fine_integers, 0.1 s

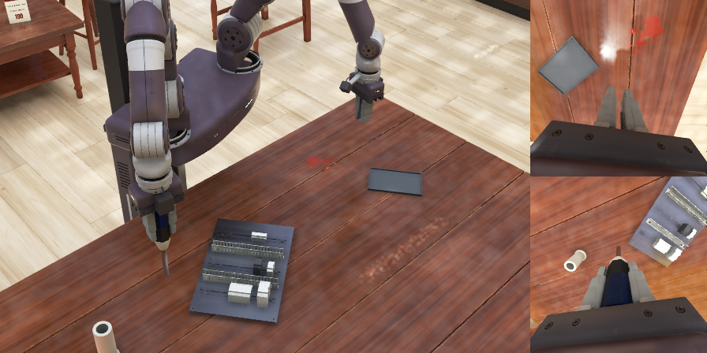R 250 -476 262, 0 0 -100, 50 87 0, 33. L 414 252 152, 0 0 -100, -87 50 -1, 13. Base. Camera 889 -1253 1218, -35 68 -64, 89 46 1
24978,-47597,26240,8082,30317,-59,3252,41365,25211,15228,-15760,27165,-88,1329,0,0,0

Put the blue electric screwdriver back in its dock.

24918,-47600,26355,8071,30302,-42,42,41306,25216,15248,-15756,27159,-82,1329,-1497,-5520,1
